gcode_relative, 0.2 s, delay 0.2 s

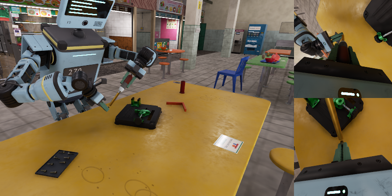R 524 -137 141, 9 58 -81, 99 -17 -1, 4. L 544 -12 254, -12 -70 -71, 65 48 -58, 30. Base. Camera 1229 -688 529, -58 74 -35, 78 63 3

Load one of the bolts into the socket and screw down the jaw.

T1 G91 G1 X0.3 Y1.1 Z2.4 A0.0 B0.0 C0.0 S0.1
T2 G91 G1 X0.2 Y-0.1 Z0.3 A1.1 B6.0 C6.1 S0.8
